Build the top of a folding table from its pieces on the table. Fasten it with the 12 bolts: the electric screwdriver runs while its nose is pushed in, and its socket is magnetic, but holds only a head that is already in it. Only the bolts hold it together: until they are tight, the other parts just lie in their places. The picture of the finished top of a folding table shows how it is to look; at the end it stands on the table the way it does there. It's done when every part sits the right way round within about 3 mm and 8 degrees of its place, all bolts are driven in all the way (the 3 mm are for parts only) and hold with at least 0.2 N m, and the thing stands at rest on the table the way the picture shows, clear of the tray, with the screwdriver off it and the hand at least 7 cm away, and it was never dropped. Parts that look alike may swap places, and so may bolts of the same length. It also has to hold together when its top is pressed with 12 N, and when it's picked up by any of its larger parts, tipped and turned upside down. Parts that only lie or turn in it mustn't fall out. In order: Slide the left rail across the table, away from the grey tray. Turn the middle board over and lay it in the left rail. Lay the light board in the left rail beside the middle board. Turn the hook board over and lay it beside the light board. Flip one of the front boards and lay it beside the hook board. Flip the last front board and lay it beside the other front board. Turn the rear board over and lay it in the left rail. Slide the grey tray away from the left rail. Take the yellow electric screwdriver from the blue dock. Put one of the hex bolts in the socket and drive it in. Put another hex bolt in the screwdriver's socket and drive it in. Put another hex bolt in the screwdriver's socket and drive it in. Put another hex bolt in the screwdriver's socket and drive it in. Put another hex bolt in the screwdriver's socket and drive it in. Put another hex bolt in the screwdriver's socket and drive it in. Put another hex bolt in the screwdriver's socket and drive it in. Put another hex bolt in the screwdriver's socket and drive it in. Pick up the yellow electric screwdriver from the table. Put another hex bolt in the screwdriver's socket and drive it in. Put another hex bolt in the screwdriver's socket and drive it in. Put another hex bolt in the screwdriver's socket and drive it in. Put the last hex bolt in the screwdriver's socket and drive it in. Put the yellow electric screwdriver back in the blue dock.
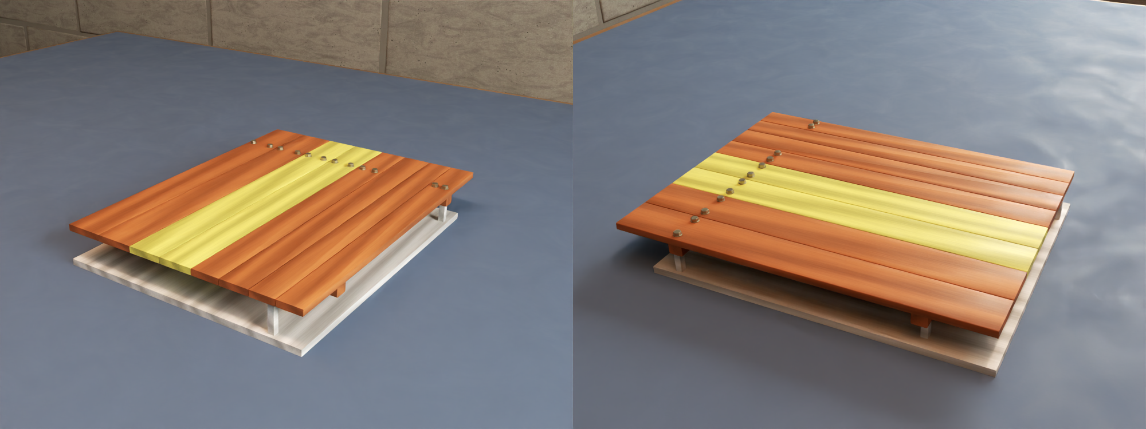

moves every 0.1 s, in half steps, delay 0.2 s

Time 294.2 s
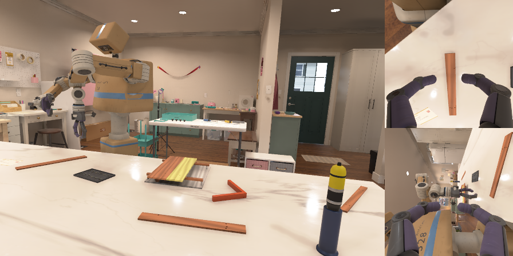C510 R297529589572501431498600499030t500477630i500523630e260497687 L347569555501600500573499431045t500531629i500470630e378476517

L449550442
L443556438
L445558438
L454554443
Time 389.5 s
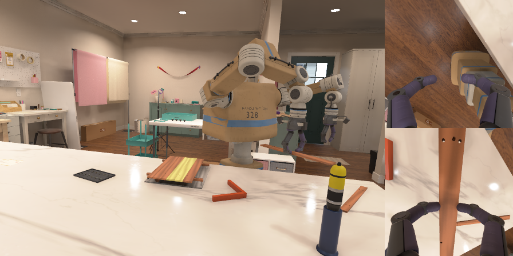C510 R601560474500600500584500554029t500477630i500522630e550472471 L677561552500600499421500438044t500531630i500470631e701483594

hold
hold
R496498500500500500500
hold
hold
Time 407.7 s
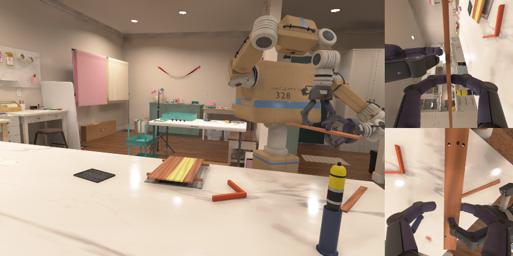C510 R611528458501600500595499531045t500469630i500530631e561446475 L617530448404501473501600500001t500510629i500492630e707522522

R409476469498498500500
R416482470498490500500 L498496504498500500500
R426486475500480502500e455490511 L499496508492500499500
R445488482500458502500 L499496512475500492500
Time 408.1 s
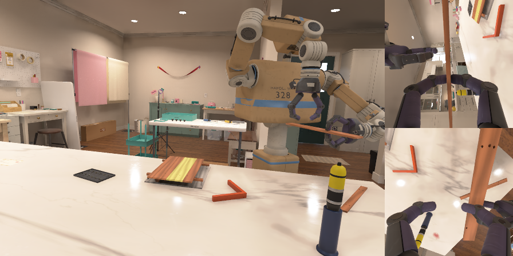C510 R595523452502600500595499532045t500469630i500530631e547440478 L616531448404501473501600500001t500510629i500492630e707522522

R465490489498438500500 L497496518457500487500
R482494495498418500500 L496496526432500481500
R494498500498404502500 L492498533414500476500e524494504
R502498502498400502500 L493498537404500475500
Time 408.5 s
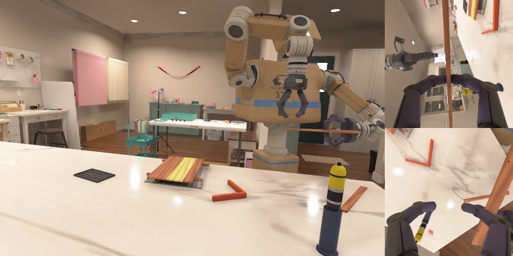C510 R583521447502600500582498557045t500469630i500530631e538438480 L616530450404501473506598483001t500510629i500492630e709522522

R502496504500398500500 L493498539398500472500
R500496504500396500500e506500500 L491496541395500470500
R500498504500396500500 L491496539398500472500
R500498502500396500500e506502496 L491496537396500472500
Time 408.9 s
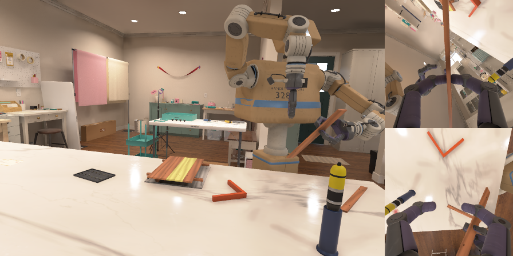C510 R584521447502600501523499597045t500469630i500530631e539436482 L613529459404501472523562425001t500510629i500492630e715521524

R500496502498394500500 L491496537393502470500
R500498504498396500500e504500498 L491498539395502470500
R500498504500398500500 L491498539398500472500
R500498504500396500500e504508496 L489498539396500472500
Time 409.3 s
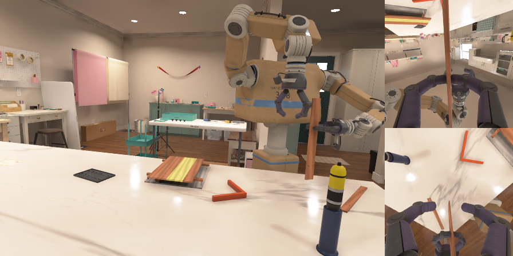C510 R585521449501600501448499585045t500469630i500530631e539436482 L610530469404501471528487405001t500510629i500492630e719518525

R502498502500396500500 L491496537396500472500e505480492
R506498504500404500500 L491496535402500473500
R517498507500412500500e514504495 L493496535408500475500
R533500514500432500500 L494498529428500479500
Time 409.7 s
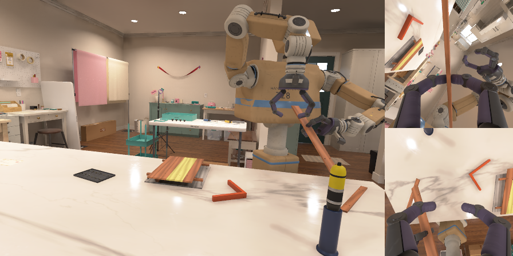C510 R584521451499600502403499526045t500469630i500530631e540436482 L608532478404500471517420442001t500510629i500492630e721515524

R551500516500454500500 L496498520449500486500
R574500523500474500500 L497496512467502492500
R590502529500488500500 L498498506484502495500
R592504529 L500498504496500498500
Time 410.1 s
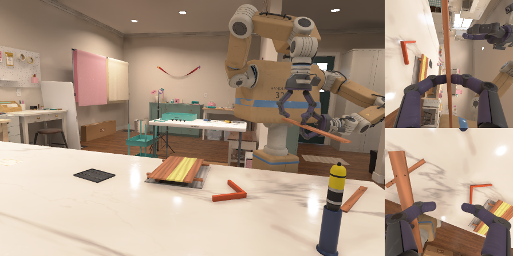C510 R590522453499600501403499475045t500469630i500530631e545436481 L606534483404500471503400493001t500510629i500492630e722512523

R584504528
R568502523
R547500517
R527500510
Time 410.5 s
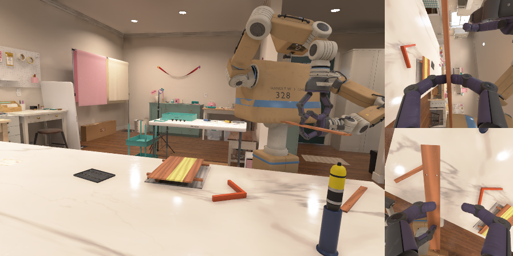C510 R609523459498600501405499469045t500469630i500530631e560437481 L606534483404499471501400500001t500510629i500492630e722512523

R508498505
hold
R498498502
hold
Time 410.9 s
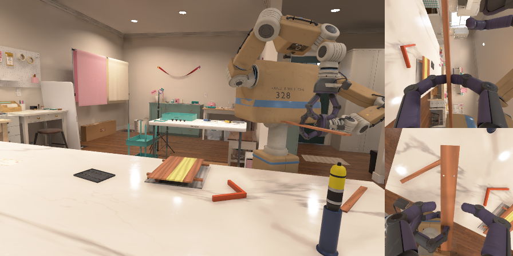C510 R616523461498600501405499470045t500469630i500530631e566438482 L606534483404499471501400500001t500510629i500492630e722512523

hold
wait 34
R498498506
R497500512
R494506523
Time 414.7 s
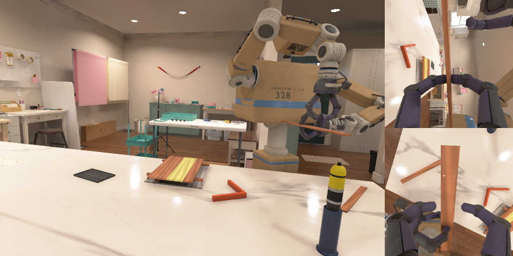C510 R616523461499600501405499470045t500469630i500530631e566438482 L606534483404499471501400500001t500510629i500492630e722512523

R489512535
R487518543
R487522543
R489526537
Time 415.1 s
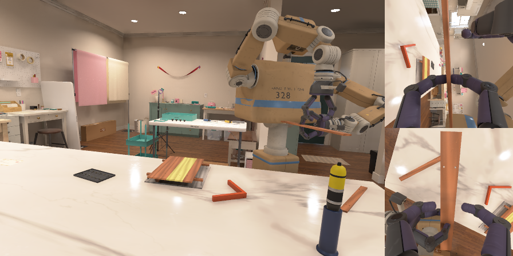C510 R614525466499600501405499470045t500469630i500530631e564438481 L606534483404499471501400500001t500510629i500492630e722512523

R492526525
R497524514
R498518506
R498512504
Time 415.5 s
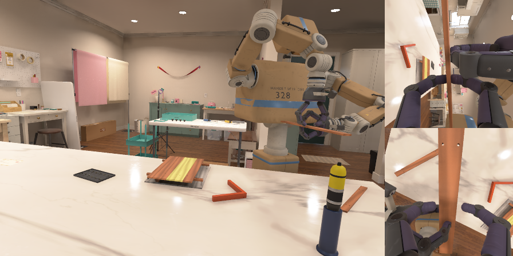C510 R612531473499600501405499470045t500469630i500530631e561440479 L606534483404499471501400500001t500510629i500492630e722512523

R498506502
R500502502
hold
hold
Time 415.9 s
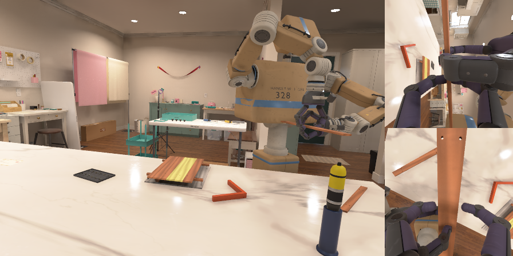C510 R612534473499600501405499470045t500469630i500530631e561442478 L606534483404499471501400500001t500510629i500492630e722512523

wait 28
Ri500498500
Rt500503500i500495500
hold
Rt500506500i500495500
Rt500504499i500497499
Rt500507498i500492497
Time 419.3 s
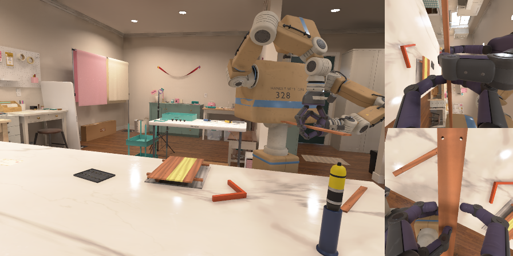C510 R613534473499600501405499470039t500471630i500527631e562442478 L606534483404499471501400500001t500510629i500492630e722512523

Rt500508497i500489495
Rt500511495i500483492
Rt500511495i500483492
Rt500513494i500481491
hold
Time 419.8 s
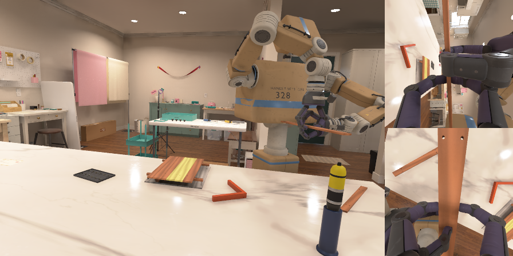C510 R613534473499600501405499470030t500477629i500523629e562442478 L606534483404499471501400500001t500510629i500492630e722512523

hold
Rt500512495
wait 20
Rt500512494i500481492
hold
hold
Ri500481491
hold
Lt500492495i500515491
Lt500498499i500505498
Lt500501500i500499500
Lt500504500i500497500
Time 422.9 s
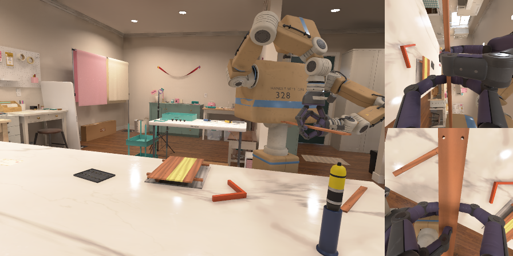C510 R613534473499600501405499470029t500477629i500523630e562443478 L606534483404499471501400500001t500510629i500492630e722512523

Lt500505500i500493499
Rt500507499i500491497 Lt500514499i500484499
Rt500506500i500494500 Lt500512500i500487500
Rt500506500 Lt500507500
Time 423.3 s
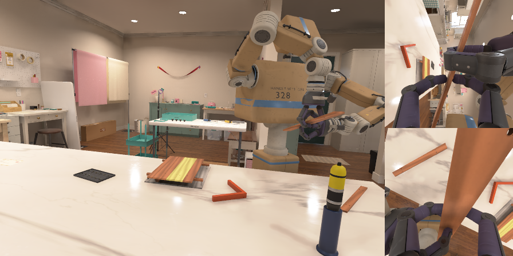C510 R612534473499600501405499470000t500488624i500505622e562442478 L606534483404499471501400500010t500515630i500488630e722512523

Rt500507499i500492498 Lt500501501i500498501
Rt500509497i500490496
Rt500509497i500489495
Rt500509496i500487493
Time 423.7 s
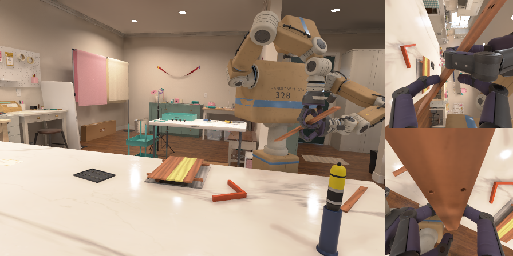C510 R613534473499600501405499470000t500492626i500505626e562442478 L606534483404499471501400500031t500524630i500477631e722512523

Rt500509495
Rt500510495i500486492
Ri500485491
hold
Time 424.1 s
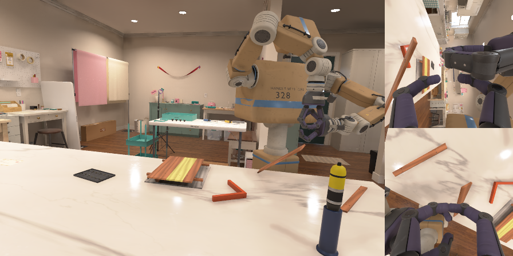C510 R613534473499600501405499470000t500494627i500505627e562442478 L606534483404499471501400500030t500524630i500477631e722512523

Rt500510494i500484490
hold
hold
Rt500511493
hold
hold
Ri500483489
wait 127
L506498504
L517498507
L535498513
L556496520
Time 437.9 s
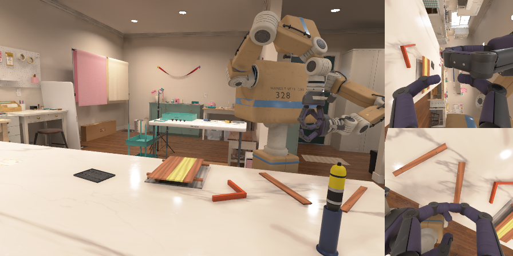C510 R613534473499600501405499470000t500495629i500505629e562442478 L606534483404499471501400500030t500524630i500477631e722512523

R500500502 L576496524
R500502500 L592498529
R503512492500498500500t500508494i500487491 L599498533
R507530481500496500500t500496499i500501497 L601498531
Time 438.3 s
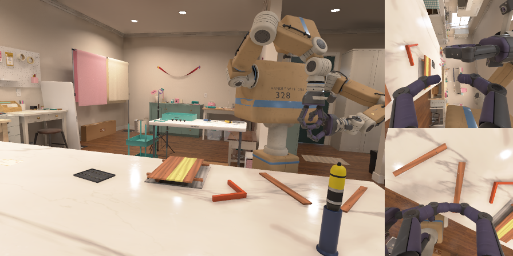C510 R612534473499600501405499470000t500495629i500505629e562443478 L616534486404499471501400500030t500524630i500477631e731510529

R514550469500494500500t500480501i500519501 L600498529e557466564
R521566456498492498500t500478501i500520502 L602498528
R524578448498492498500t500480502i500522503 L603496530
R524582446498490498500 L599496533
